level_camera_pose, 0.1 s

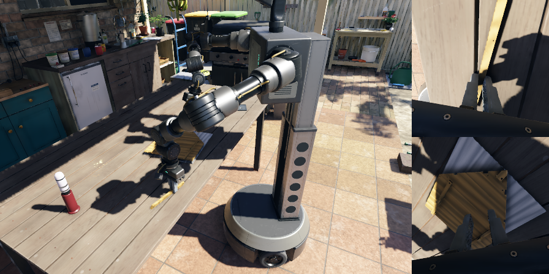R -120 623 1296, -30 93 -20, 78 36 51, 26. L -171 752 825, -1 100 0, -78 0 63, 9. Base. Camera 767, -2 51 86, 100 4 0
R470656574470593480578536551026 L457688456499600500422500563009 B500500500

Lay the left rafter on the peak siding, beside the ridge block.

R471651570469589466561546565026 L457688456499600500422500563000
